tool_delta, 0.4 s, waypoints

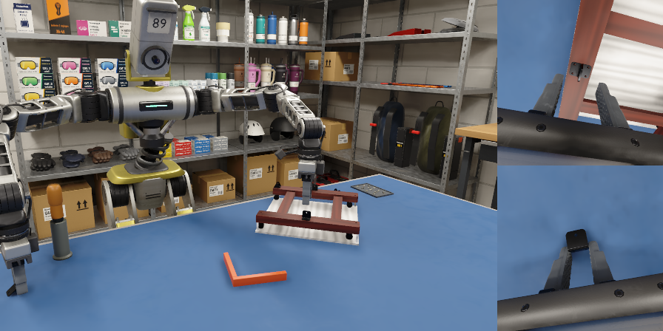R -511 493 747, 0 100 -1, -63 0 77, 25. L 179 383 1049, 1 100 0, 25 0 97, 46. Base. Camera 507, 0 26 96, 100 -1 0

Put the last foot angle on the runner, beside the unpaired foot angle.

R499500491500500500498 L500500500500501501500 B500500500
